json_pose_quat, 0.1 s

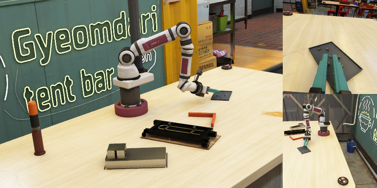R 208 428 35, 9 93 -36, 99 -10 0, 11. Camera 1545 -1274 748, -72 63 -31, 67 74 -7
{"arm": {"position": [0.208, 0.428, 0.035], "rotation": [0.380, -0.612, -0.552, -0.420], "gripper": 0.011}}

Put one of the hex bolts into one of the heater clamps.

{"arm": {"position": [0.208, 0.427, 0.027], "rotation": [0.381, -0.612, -0.551, -0.420]}}
